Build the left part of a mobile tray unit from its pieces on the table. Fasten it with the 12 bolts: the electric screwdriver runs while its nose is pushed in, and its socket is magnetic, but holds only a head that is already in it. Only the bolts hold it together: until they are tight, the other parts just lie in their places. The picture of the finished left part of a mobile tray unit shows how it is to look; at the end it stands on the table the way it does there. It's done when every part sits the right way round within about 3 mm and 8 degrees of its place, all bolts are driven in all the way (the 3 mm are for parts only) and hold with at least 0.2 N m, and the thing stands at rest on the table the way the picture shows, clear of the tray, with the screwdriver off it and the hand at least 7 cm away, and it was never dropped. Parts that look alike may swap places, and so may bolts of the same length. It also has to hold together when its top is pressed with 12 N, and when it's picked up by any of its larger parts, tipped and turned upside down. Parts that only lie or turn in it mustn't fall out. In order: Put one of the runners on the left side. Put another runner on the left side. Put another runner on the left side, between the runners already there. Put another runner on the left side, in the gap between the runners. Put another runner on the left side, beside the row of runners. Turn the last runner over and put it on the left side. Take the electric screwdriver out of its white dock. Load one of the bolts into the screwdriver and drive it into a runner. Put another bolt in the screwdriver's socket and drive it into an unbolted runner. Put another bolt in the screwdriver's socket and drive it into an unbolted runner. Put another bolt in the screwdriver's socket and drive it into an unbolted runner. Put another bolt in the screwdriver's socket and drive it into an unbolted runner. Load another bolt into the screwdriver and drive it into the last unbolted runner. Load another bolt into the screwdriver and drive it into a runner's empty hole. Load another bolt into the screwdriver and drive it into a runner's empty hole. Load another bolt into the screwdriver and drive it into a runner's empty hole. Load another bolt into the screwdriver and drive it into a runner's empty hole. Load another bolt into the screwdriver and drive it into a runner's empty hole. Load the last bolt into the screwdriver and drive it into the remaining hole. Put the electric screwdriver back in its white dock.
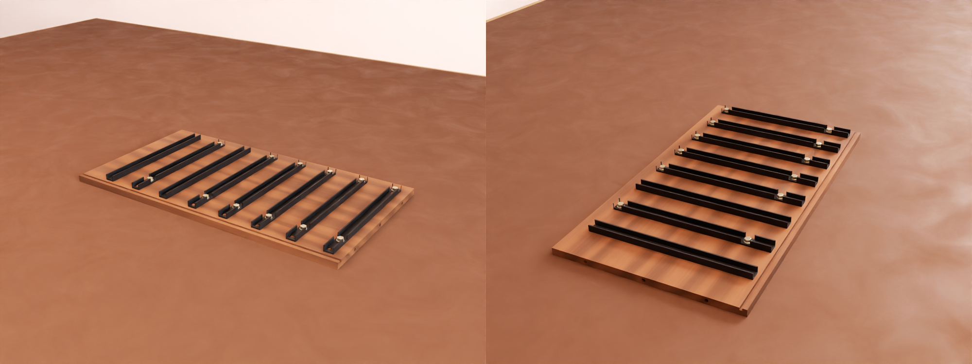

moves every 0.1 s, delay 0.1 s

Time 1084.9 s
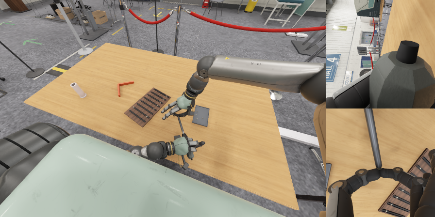C555 R519633324471594483405469490000t500491629i523586641m500506631r477587641e592540289 L547633286598512519488599498000t500503639i523533549m500517574r477533549e410628235 E520555

R500498497506500501500 L499510501497501520500t500490496i496455472m504473445r504453471
L497510501497501520500t500493498i496455472m504473445r504453471
L496510500496501520500t500494498i496455472m504473445r504453471
L495511500496501520500i496455472m504473445r504453471
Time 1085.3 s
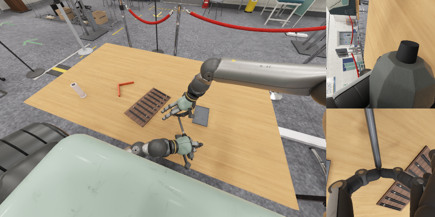C555 R519632324469595490406468488000t500491629i523586641m500506631r477587641e597540287 L546638286590539517461592493000t500503639i523533549m500517574r477533549e412630239 E520555

L494511499497502520500t500494498i496455472m504473445r504453471
L494510499497502520500i496455472m504473445r504453471
L495508499496501518500i496455472m504473445r504453471
L495507499497501517500t500493497i496455472m504473445r504453471e532503555
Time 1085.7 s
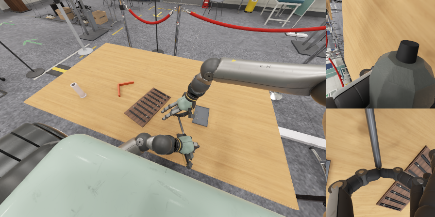C555 R519632324469595490406468488000t500491629i523586641m500506631r477587641e597540287 L543643286577563514438578490000t500504640i523533549m500517574r477533549e419633251 E520555

L495507499498501515500i496455472m504473445r504453471e534499558
L496507500498501511500i496455472m504473445r504453471e533497550
L499505499498501509500t500491497i496455472m504473445r504453471e529491559
L498504499499501509500i496455472m504473445r504453471e522477577
